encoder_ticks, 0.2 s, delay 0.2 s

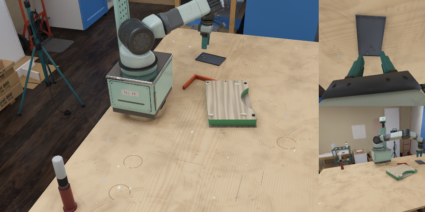R joints -46 79 59 72 -65 65 -72, 149 544 848, -5 -1 -100, 1 -100 1, 48. Camera 557 -1236 1749, -30 76 -58, 94 34 -5
1528,2942,2724,2872,1306,2789,1229,48

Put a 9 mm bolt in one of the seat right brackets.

1489,2989,2742,2788,1285,2813,1089,48
